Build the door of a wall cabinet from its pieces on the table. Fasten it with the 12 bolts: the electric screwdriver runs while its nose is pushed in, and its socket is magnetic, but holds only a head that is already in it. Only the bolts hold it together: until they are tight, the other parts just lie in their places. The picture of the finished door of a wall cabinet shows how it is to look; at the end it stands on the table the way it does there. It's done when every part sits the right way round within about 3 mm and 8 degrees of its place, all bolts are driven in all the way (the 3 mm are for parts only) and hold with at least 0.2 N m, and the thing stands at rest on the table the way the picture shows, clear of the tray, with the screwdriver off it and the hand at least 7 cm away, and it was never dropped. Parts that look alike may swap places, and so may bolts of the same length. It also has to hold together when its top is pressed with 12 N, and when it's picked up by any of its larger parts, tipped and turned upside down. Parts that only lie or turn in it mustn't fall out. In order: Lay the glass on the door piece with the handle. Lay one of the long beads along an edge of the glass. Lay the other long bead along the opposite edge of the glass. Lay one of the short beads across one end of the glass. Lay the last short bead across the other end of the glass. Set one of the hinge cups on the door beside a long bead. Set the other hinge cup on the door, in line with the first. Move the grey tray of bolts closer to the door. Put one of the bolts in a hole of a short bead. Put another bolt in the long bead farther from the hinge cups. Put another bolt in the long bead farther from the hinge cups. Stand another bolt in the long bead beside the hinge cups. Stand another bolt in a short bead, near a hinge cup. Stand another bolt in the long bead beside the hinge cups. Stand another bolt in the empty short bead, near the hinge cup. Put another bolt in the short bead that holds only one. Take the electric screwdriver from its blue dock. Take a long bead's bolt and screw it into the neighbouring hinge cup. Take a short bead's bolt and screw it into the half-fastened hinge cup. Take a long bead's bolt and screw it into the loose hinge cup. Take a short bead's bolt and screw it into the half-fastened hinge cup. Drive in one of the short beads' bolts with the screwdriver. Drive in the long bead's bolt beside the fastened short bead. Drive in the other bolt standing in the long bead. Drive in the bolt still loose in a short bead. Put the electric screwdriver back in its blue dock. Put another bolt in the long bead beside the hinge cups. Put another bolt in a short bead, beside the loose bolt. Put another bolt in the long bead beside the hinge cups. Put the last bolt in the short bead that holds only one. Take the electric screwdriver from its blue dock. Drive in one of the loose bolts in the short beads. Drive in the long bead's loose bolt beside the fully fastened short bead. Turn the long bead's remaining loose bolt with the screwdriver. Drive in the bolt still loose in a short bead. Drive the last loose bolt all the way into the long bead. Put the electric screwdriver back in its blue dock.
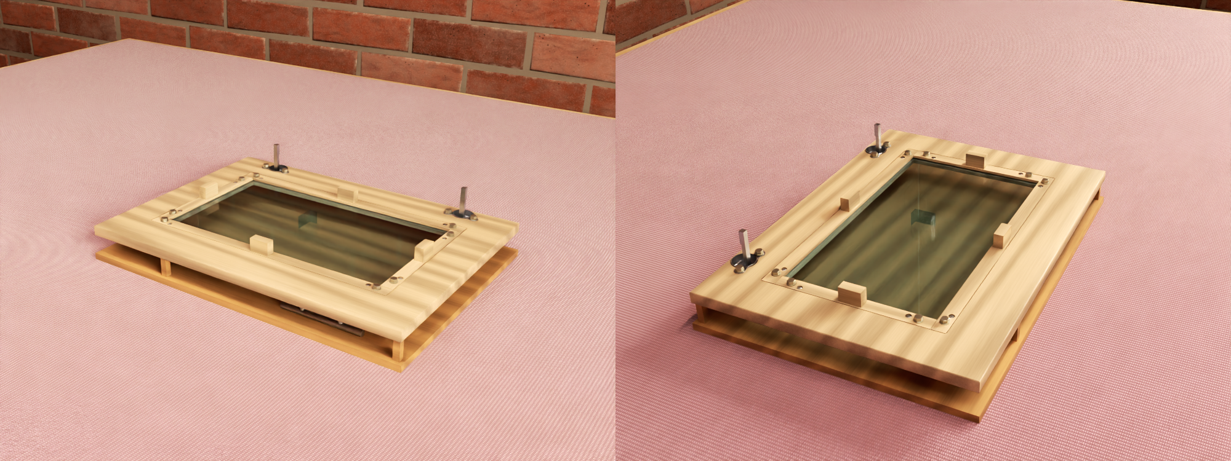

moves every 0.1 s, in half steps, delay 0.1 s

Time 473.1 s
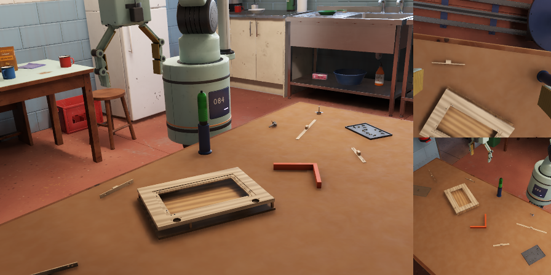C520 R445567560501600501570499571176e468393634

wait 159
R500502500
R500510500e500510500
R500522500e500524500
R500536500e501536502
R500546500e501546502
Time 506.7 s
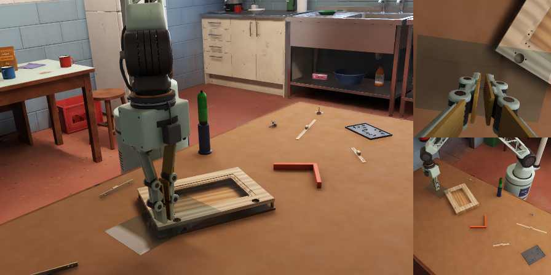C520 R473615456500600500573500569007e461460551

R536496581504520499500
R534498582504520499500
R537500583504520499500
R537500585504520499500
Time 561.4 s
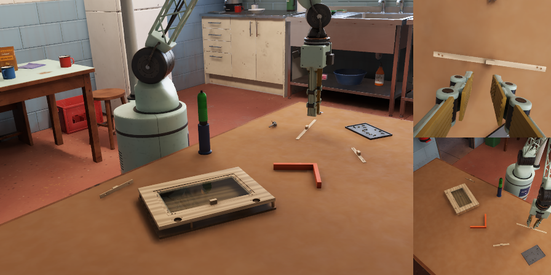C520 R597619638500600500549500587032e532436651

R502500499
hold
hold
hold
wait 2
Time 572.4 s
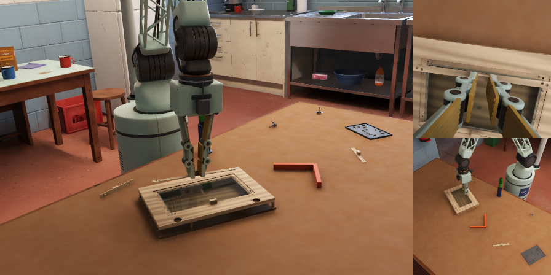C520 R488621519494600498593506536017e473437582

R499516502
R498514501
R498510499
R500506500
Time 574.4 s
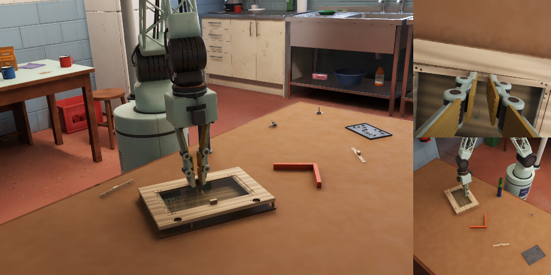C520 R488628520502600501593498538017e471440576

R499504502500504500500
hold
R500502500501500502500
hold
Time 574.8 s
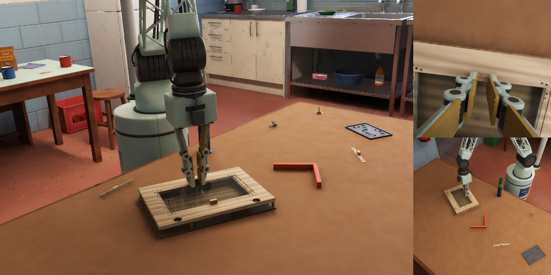C520 R488628520502600501593498536017e471440577

R499504498
hold
R499502498
hold
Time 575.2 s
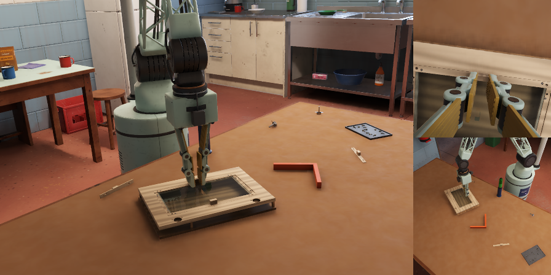C520 R488628520501600501593499536017e471441576

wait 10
R499498498498500501515
R499498498498500501513
hold
hold
hold
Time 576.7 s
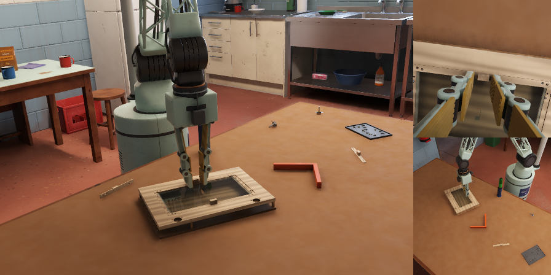C520 R487628520501600501593499536030e471440577

R500496500
R499490498
R503480495
R506474492
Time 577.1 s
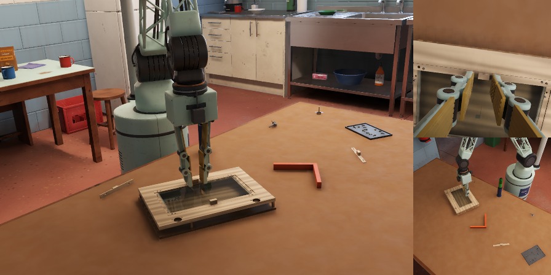C520 R487626519501600500593499536030e471440577

R504476493
R500484494
R501492496
hold
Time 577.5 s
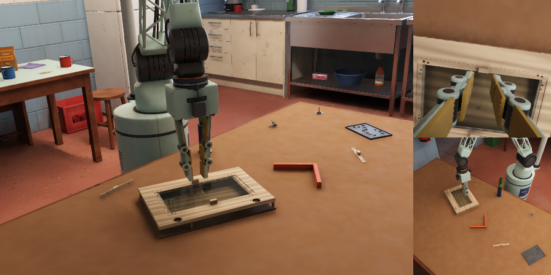C520 R488622518501600500593499536030e470438580

R500500500
hold
hold
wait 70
R500494500
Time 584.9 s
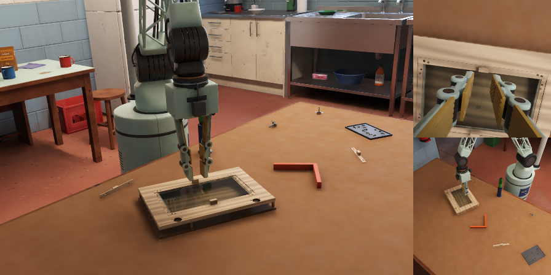C520 R488621518501600501593499536030e470438580

R500488500500500500505
R492478500500496500500
R475472501500492500500
R450478506500486500500
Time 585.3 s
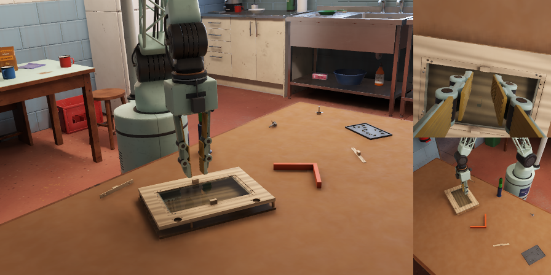C520 R487618518501600500593499538035e469436582

R429492513502480499497
R413502515502478501500
R403502518501476502500
R401504517501474502500
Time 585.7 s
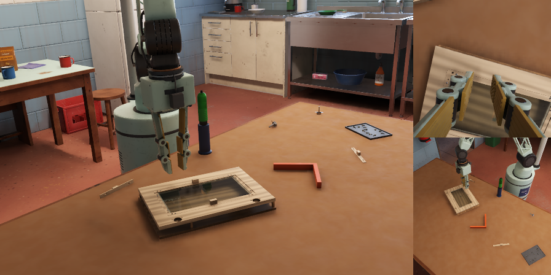C520 R469616521502600501585498553032e458433586

R403504516501474502500
R404504515501476504500
R403504518499476504500
R411508516499476504500
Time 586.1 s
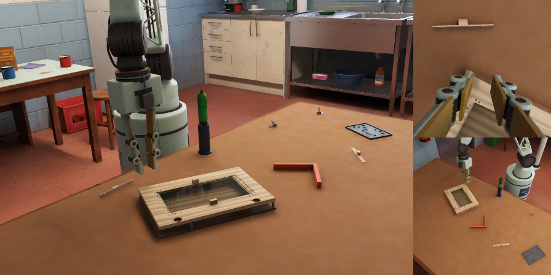C520 R450617524503600501575497567032e448432586

R425510514500480506500
R450512508502486506500
R473512506502492506500
R490510503
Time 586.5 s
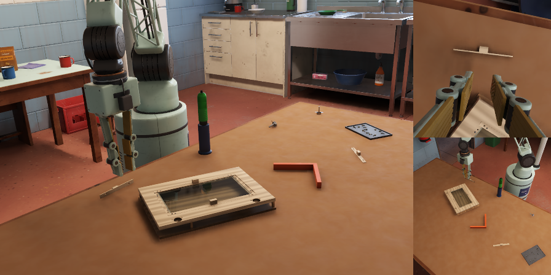C520 R436619527503600501565498576032e439432586

hold
hold
R500500500
hold
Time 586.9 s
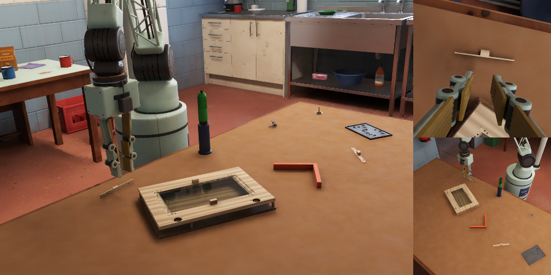C520 R436620527501600501565499576032e440433586

hold
hold
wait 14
R495506506
R487512512
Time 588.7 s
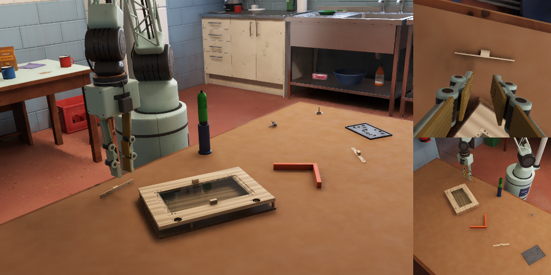C520 R436620527500600501565499576032e440433585

R475522522
R465528529
R459532531
R461532532500500500500
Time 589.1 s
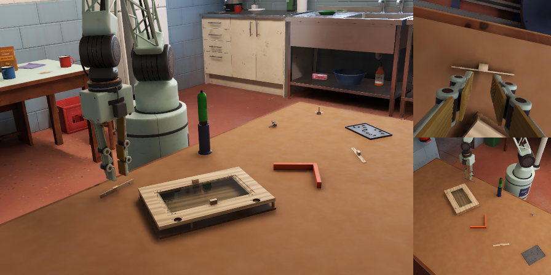C520 R430625533501600501565498576032e436434584

R471530523
R484530515
R495524506
R504518499
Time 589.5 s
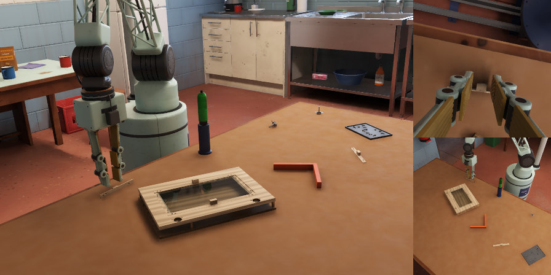C520 R425632537502600501565498576032e431437580

R507510494
R508504491
R508500493
R509500495
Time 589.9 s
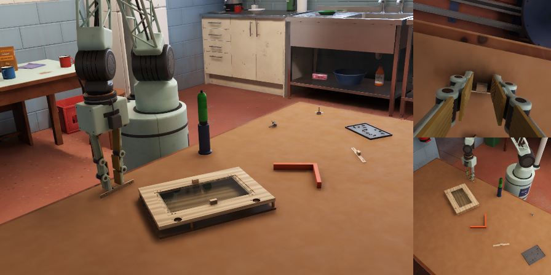C520 R426634536501600501564498576032e432439577

R507498496
R507494496
R507486494
R507476490
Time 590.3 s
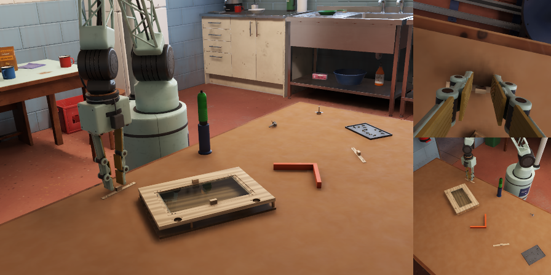C520 R428633535501600501565499576032e433438578

R516468483
R530466475
R532472474
R525480478
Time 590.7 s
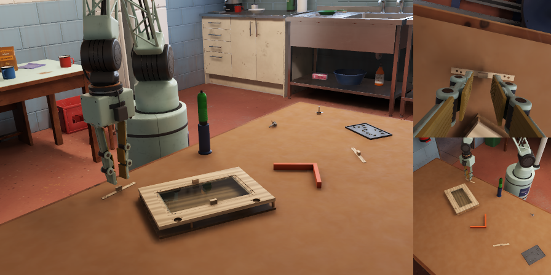C520 R432626531500600501565499576032e436436581

R515490487
hold
hold
hold
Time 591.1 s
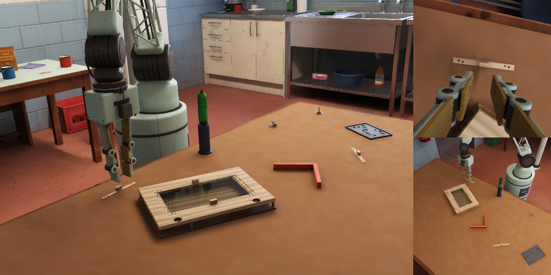C520 R435624528500600502565499576032e439435582

hold
hold
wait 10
R500502500
R497510503
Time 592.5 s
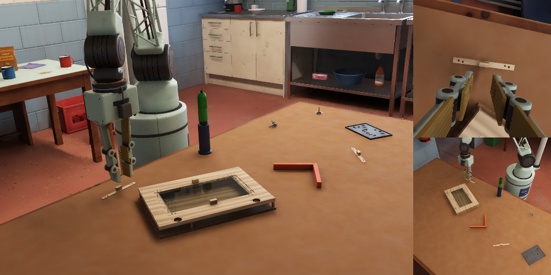C520 R435624528501600501565499576032e439435582

R493518506
R491530511
R489538514
R492538509
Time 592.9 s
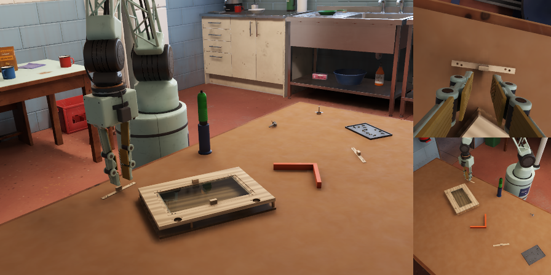C520 R434628530501600501565498576032e437437579

R497528503
R502518499
R502510499
hold
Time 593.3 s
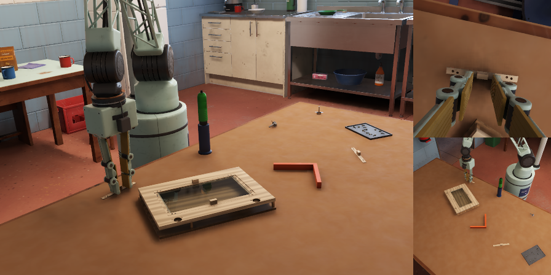C520 R433635531501600501565498576032e436441574

hold
hold
R500500500500500500468
hold
hold
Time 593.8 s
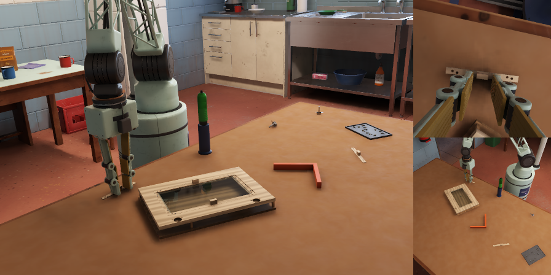C520 R433635531501600501565499576032e436441573

hold
hold
hold
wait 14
R500492500
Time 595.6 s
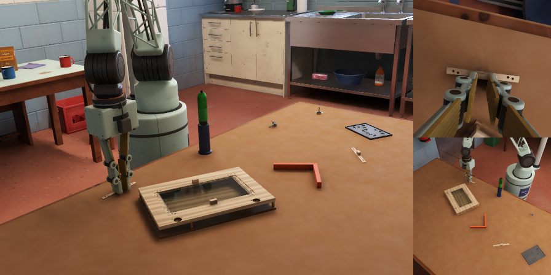C520 R433635531501600501565499576017e436441573

R500482500
R503466497500496500500
R512452490500490500500
R525450484500482500500
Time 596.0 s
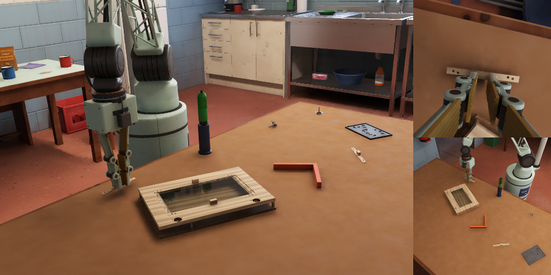C520 R434628530501600501562499579017e438437579

R536458475500474500500
R545468468502468499500
R545472462502466499500
R545476460501464498500
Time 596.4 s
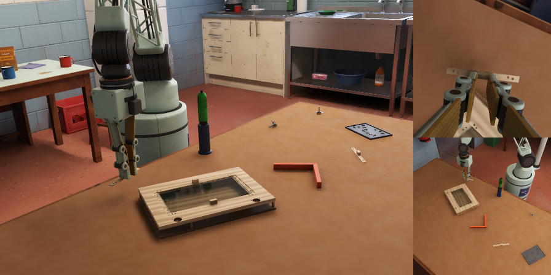C520 R442620524499600502543499590017e444434583

R544478458499464496500
R547482461499464496500
R548484463498466499500
R549488467498466499500
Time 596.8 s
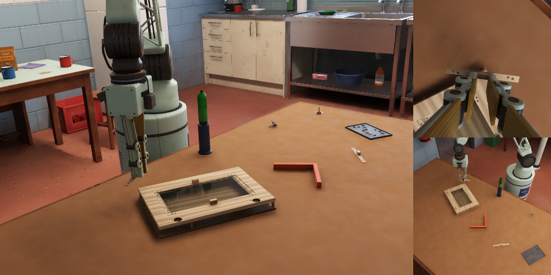C520 R451616516500600502520498598017e448435582

R549492467499464498500
R547498468499464498500
R546502466499466498500
R546504464499466496500
